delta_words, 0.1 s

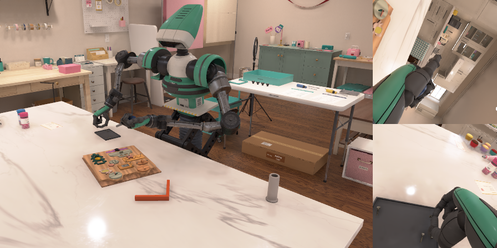R -491 685 1823, 7 98 -19, -94 0 -35, 0, tips 18 39 106, 19 52 108, 7 45 65, -10 42 58, -21 41 53. L -275 441 1412, -65 -75 -14, 46 -54 71, 0, tips 65 -96 80, 22 -43 78, 5 -42 78, -11 -35 72, -28 -44 74. Base. Camera 713, 1 34 94, 100 -2 0

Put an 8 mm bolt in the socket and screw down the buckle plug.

R right 1 near 1 tipaway 0t501503499i501498498m500500500r500499500l500499500 L up 1 tipaway 0t500500500i500499497m501499498r500499498l500500499
